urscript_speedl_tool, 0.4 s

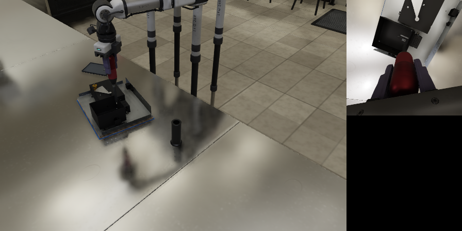R -243 598 1002, -2 100 0, 40 0 92, 35. Base. Camera 856, 0 64 77, 100 0 0

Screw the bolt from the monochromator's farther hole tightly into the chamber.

speedl(in_tool([-0.002, 0.001, 0.075, 0.00, 0.00, 0.00]), a=5)
rq_move(197)
set_base([0.000, 0.000, 0.000])
